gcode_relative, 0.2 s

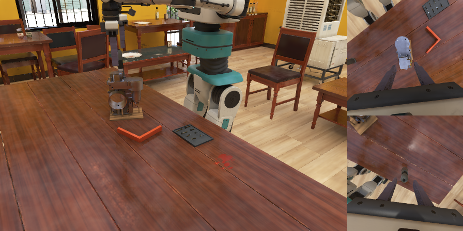R 432 -300 241, 0 0 -100, 49 -87 0, 57. L 551 97 259, 0 0 -100, 27 96 0, 62. Base. Camera 817 1216 553, -39 -81 -44, -90 43 1

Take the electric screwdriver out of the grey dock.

T1 G91 G1 X-0.6 Y1.4 Z-24.2 A0.0 B0.1 C-1.5 S56.7
